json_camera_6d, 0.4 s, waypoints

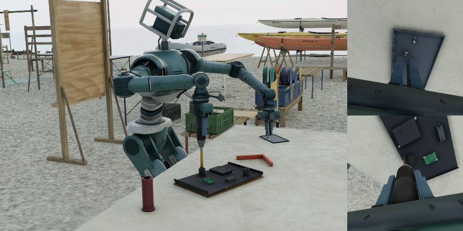R 112 64 1771, 3 98 21, 45 17 -88, 36. L 515 94 2371, 5 99 13, 98 -7 20, 9. Base. Camera 1379, -3 -98 -20
{"right": {"position": [0.112, 0.064, 1.771], "rotation": [0.892, -0.120, 0.435, 0.450, 0.172, -0.876], "gripper": 0.036}, "left": {"position": [0.515, 0.094, 2.371], "rotation": [-0.204, -0.122, 0.971, 0.978, -0.073, 0.196], "gripper": 0.009}, "base": [0.000, 0.000, 0.000]}

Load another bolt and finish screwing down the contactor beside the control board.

{"right": {"position": [0.112, 0.063, 1.771], "rotation": [0.892, -0.119, 0.435, 0.450, 0.168, -0.877], "gripper": 0.000}, "left": {"position": [0.512, 0.104, 2.372], "rotation": [-0.058, -0.130, 0.990, 0.998, -0.042, 0.053], "gripper": 0.009}, "base": [0.000, 0.000, 0.000]}
